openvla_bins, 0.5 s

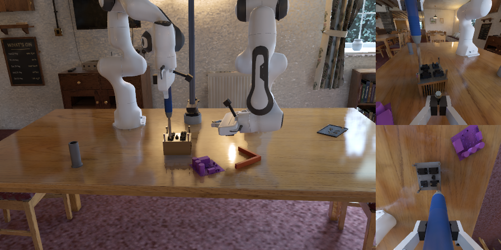R -85 -129 1291, 4 94 34, -11 35 -93, 32. L 117 -4 1357, -95 5 32, 28 -34 90, 3. Camera 585, -4 -94 -34

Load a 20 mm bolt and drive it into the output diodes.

129 136 131 128 128 128 0 128 128 128 128 128 128 0
